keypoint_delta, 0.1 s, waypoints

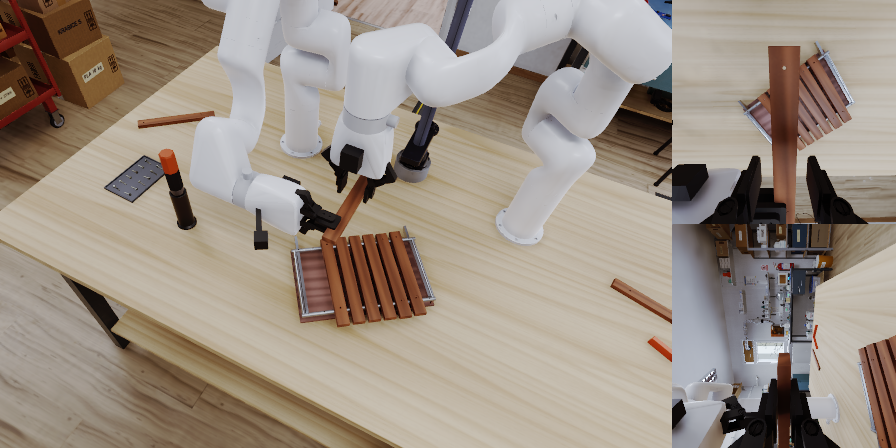R 28 627 507, 90 0 -43, 0 100 0, 11. L 82 588 567, 0 100 -1, 90 -1 -43, 46. Camera 887, 6 78 62, 100 -8 0

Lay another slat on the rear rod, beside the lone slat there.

R500499501500512499500491499 L500516498501499503501499503
